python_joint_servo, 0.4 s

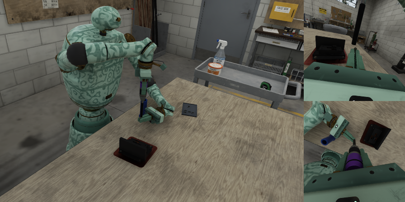R joints 134 32 -104 99 150 -109 59, 504 -137 267, -1 0 -100, 63 -78 0, 35. L joints 51 2 -45 61 146 -81 110, 498 -129 84, -26 -96 8, -97 26 0, 3. Torso joints 217. Base. Camera 1030 -970 784, -43 75 -50, 84 53 9
right.servo_j([2.333, 0.556, -1.813, 1.720, 2.622, -1.896, 1.035])
right.gripper.move(0.035)
left.servo_j([0.897, 0.034, -0.778, 1.063, 2.540, -1.418, 1.917])
left.gripper.move(0.003)
torso.move(0.217)
base.move(0.000, 0.000, 0.000)

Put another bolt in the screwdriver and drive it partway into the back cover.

right.servo_j([2.334, 0.555, -1.815, 1.723, 2.621, -1.892, 1.044])
right.gripper.move(0.025)
left.servo_j([0.899, 0.026, -0.781, 1.059, 2.534, -1.409, 1.917])
left.gripper.move(0.000)
